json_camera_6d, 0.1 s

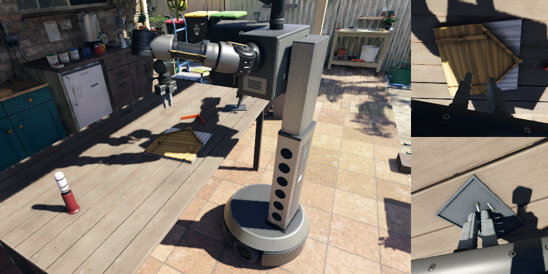R 243 -231 1805, -21 74 64, -58 44 -69, 8. L -199 -170 1326, 4 86 52, 63 -42 65, 25. Base. Camera 767, -4 -86 -51
{"right": {"position": [0.243, -0.231, 1.805], "rotation": [0.789, 0.516, -0.333, -0.577, 0.439, -0.689], "gripper": 0.008}, "left": {"position": [-0.199, -0.170, 1.326], "rotation": [-0.775, -0.297, 0.558, 0.631, -0.423, 0.651], "gripper": 0.025}, "base": [0.000, 0.000, 0.000]}

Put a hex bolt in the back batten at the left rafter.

{"right": {"position": [0.243, -0.224, 1.808], "rotation": [0.791, 0.515, -0.330, -0.574, 0.438, -0.692], "gripper": 0.009}, "left": {"position": [-0.199, -0.170, 1.326], "rotation": [-0.775, -0.297, 0.558, 0.630, -0.424, 0.651], "gripper": 0.025}, "base": [0.000, 0.000, 0.000]}
